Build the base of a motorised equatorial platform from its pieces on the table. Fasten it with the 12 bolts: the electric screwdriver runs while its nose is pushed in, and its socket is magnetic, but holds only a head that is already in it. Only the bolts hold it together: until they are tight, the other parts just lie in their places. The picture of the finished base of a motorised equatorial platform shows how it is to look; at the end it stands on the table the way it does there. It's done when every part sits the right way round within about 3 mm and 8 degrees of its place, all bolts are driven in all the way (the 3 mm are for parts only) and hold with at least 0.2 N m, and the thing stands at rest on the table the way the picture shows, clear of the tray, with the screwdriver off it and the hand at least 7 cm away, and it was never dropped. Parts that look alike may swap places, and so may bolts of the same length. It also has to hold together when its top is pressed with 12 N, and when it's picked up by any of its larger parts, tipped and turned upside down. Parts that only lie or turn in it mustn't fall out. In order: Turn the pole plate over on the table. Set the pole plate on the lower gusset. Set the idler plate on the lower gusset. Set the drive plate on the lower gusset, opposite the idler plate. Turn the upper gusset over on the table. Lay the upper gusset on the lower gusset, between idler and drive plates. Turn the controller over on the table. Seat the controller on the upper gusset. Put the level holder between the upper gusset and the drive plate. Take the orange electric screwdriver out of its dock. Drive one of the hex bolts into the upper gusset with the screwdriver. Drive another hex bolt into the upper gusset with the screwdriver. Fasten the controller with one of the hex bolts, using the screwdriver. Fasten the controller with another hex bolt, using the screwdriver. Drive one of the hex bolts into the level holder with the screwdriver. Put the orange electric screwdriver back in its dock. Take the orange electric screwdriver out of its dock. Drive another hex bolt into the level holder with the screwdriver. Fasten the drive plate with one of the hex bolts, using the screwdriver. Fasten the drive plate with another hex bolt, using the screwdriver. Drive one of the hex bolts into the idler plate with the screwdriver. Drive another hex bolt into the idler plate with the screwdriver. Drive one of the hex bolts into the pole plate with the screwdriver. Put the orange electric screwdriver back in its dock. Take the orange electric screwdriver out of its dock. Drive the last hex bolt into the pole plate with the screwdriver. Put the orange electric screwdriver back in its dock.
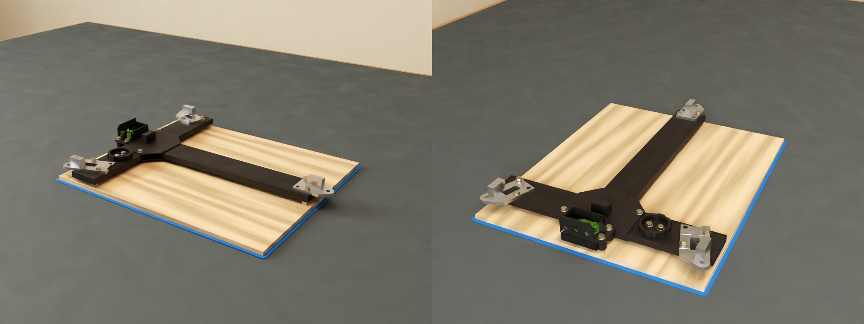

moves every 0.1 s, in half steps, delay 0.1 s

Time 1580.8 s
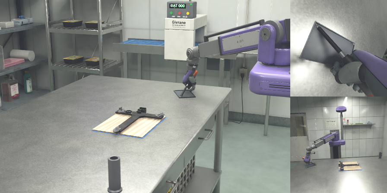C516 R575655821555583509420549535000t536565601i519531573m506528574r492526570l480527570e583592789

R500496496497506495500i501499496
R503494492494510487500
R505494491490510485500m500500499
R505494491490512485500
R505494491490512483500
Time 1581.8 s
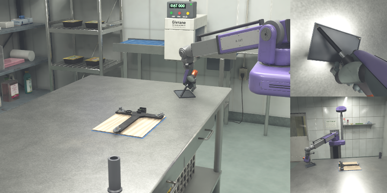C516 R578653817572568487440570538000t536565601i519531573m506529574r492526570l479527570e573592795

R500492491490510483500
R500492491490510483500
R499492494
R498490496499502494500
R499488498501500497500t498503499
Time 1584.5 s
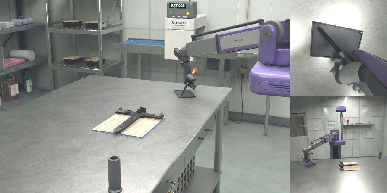C516 R579649817579555475455581536000t535565602i519531574m506528574r491526570l480527569e567592802

Rm499500500
hold
hold
hold
hold
Ri501499496m501500499
hold
hold
hold
hold
hold
Rl504500482
Rr499503484
hold
Rm500499499
Rt498504498
hold
Rl503500483
hold
Rt498503498r500503484
Rm500500499
hold
hold
Rm500501500
hold
Rt499503499
hold
hold
Rt498503498
hold
Ri501499495m499500499
hold
hold
hold
hold
Rm501499499
Ri501499496
hold
Rt498502499
Rm500500499
hold
hold
hold
hold
hold
Rt499502499
Rm500501500
hold
hold
hold
Rm500500499
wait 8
Rt498502499m500499499
R499496498l504501483 B500499500
R500496496
R500496496 B500498500
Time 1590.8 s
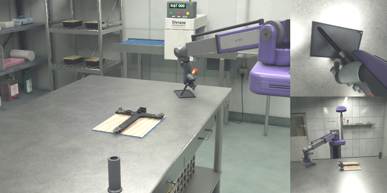C516 R579649817579555475455581536000t536565601i519532573m506528574r492526570l480527569e567592802

R499496494 B500498500
R497498495l503500483 B500497500
R497498495 B500497500
R499498494 B500497500
R498496492 B500497500
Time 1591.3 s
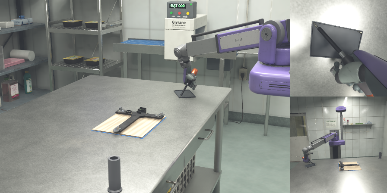C516 R579649817579555475455581536000t536565601i519532573m506528574r492526570l480527569e567592802

R498496492m499500499 B500496500
R496496491r499503484 B500496500
R498498490m500501499l503500484 B500495500
R498498490 B500495500
R498496490 B500495500
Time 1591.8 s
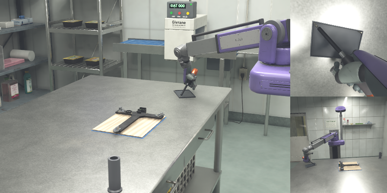C516 R579649817579555475455581536000t536565601i519532573m505529574r491526570l479527569e567592802

R494496487 B500495500
R494496487 B500494500
R496498486 B500493500
R497498488r500503484 B500493500
R496496486 B500493500
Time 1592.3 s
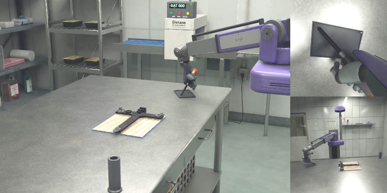C516 R579649817579555475455581536000t536565601i519532573m505529574r491526570l479527569e568592802

R495496485 B500493500
R495496485 B500493500
R495498485 B500492500
R494498483m500499500 B500491500
R494498483 B500491500
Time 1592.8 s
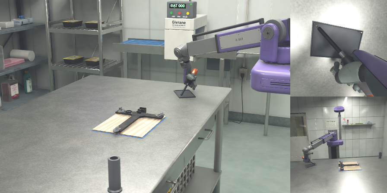C516 R579649817579555475455581536000t536565601i519532573m505529574r492526570l480527569e568592803

R494496483t498502500 B500491500
R493496481 B500491500
R493496481 B500491500
R493496481i500498497 B500490500
R493496481t498503498 B500490500
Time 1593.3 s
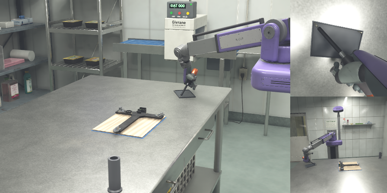C516 R579649817579555475455581536000t536565602i519531573m505528574r492526570l480527569e569592803

R491498480m501501499 B500490500
R492498477 B500489500
R492496479i501499496 B500489500
R492496479 B500488500
R492496477t498503498l504501484 B500488500
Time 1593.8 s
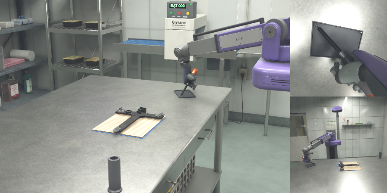C516 R579649817579555475455581536000t536565602i519531574m506529574r492526570l480527569e569592803

R492498477 B500488500
R491498476m499500500 B500488500
R491498476 B500488500
R491496476l503500484 B500487500
R491496476 B500487500
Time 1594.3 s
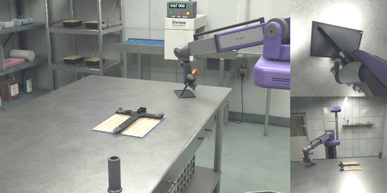C516 R579649817579555475455581536000t536565601i519531573m505529574r492526570l480527570e570592804

R491498476m500500499 B500487500
R492498473 B500487500
R492498473 B500486500
R489496472 B500486500
R490496474 B500486500
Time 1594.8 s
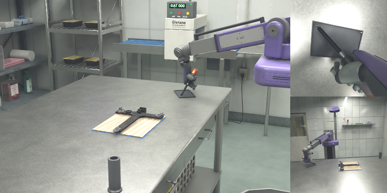C516 R579649817579555475455581536000t536565601i519531573m505529574r492526570l480527570e571592805

R489498472501502502500i501500497 B500486500
R489498472 B500485500
R489498472l503500484 B500485500
R492498473m501499499 B500485500
R491496471 B500485500
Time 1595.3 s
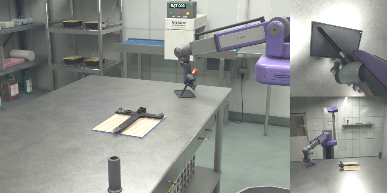C516 R579649817579556474455581537000t536566601i519532574m505529574r492526570l479527570e571591806

R488496470 B500485500
R488498470r499503484 B500485500
R488498470i501499496 B500484500
R488496470 B500484500
R488496470t499502499m500500499 B500484500
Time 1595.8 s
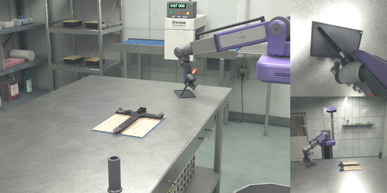C516 R579649817579556475455581537000t536565601i519532574m506528574r491526570l479527570e572591807

R488498470 B500484500
R487498468m499501500 B500483500
R490498469 B500483500
R490496469 B501483500
R487496468i501498496r500503484 B501483500
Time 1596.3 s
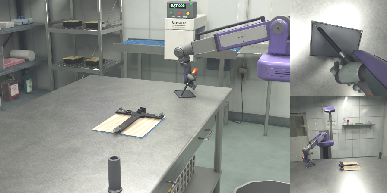C516 R580649817579556475455581537000t536565601i519532574m505529574r491526570l479527570e573591808

R487498468m500500499 B500483500
R487498468 B499484499
R489496468 B500483499
R488496466 B500483500
R487498468 B500483501
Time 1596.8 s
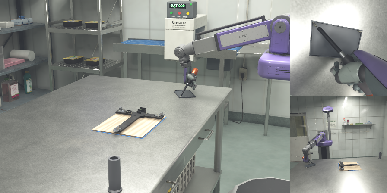C516 R580649817579556475455581537000t536565601i519531574m505529574r492526570l480527570e574591809

R487498468 B500483500
R487498468 B500482500
R487496468 B500482500
R489496468t498502500i501499496m501500499 B500483500
R488498466 B500483500
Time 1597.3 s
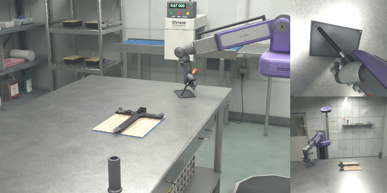C516 R580649817579556475455581537000t536565601i519531574m505529574r492526570l480527570e575591811

R486498467 B500482500
R487496468 B500482500
R487496468t498503498 B500482500
R486498467 B500482500
R487498468 B500483500
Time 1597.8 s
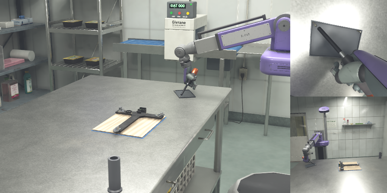C516 R580649817579556475455581537000t536565602i519531574m506529574r492526570l480527570e576591812

R488498466 B500483500
R488496466m499499499 B500482500
R487496468 B500482500
R487498468t498503498 B501483500
R488498466 B501483500
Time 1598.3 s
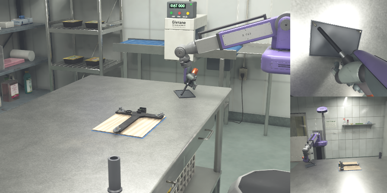C516 R580649817579556475455581537000t536565602i519531574m505528574r492526570l480527570e577591813

R487498468 B500482500
R488496470 B500482500
R487496468m500501500 B500482500
R487498468 B500483500
R489498468i501500496 B500483500
